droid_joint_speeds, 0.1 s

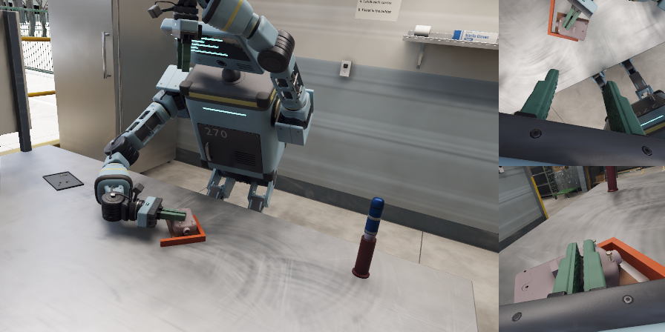R joints 82 18 -66 60 -36 71 -99, 525 28 53, -31 95 -5, 95 31 0, 6. L joints 164 -2 -90 48 126 -115 -170, 478 -10 492, 0 0 -100, -76 -66 0, 53. Torso joints 355. Base. Camera 1410 498 603, -90 -28 -35, -33 94 10

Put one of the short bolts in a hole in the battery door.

[-0.01, -0.01, 0.02, -0.03, 0.01, 0.00, -0.02, 0.82, 0.00, 0.00, 0.00, -0.01, 0.00, 0.00, 0.00, 0.52, 0.000, 0.000, 0.000, 0.00]
